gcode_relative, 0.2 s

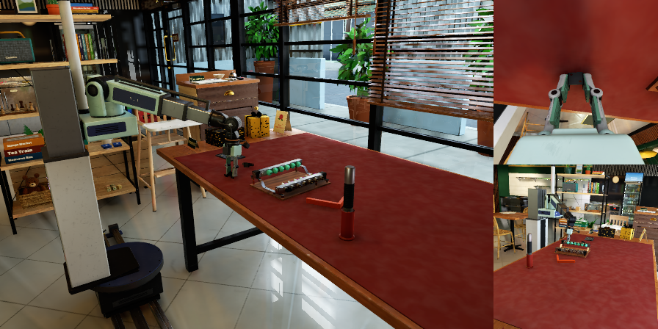R 479 -437 19, -10 -4 -99, 30 -95 0, 27. Base. Camera -262 -1909 593, 46 83 -31, 87 -50 -4

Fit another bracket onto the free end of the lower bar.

G91 G1 X0.0 Y0.0 Z13.9 A0.0 B0.0 C0.0 S0.0
